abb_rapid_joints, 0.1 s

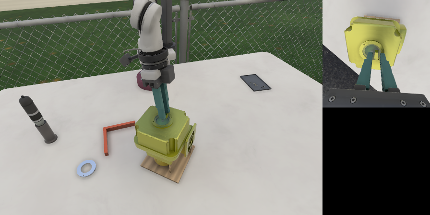R joints 8 34 75 -14 75 -82, 497 -45 220, 14 9 -99, -76 64 -5, 16. Camera 866 -125 561, -74 15 -65, 22 97 -4
MoveAbsJ [8.2,34.0,75.1,-14.4,75.1,-82.2], vmax, fine, tool0;
g_MoveTo 16.5;

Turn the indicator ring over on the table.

MoveAbsJ [8.1,33.9,74.3,-14.8,76.0,-82.3], vmax, fine, tool0;
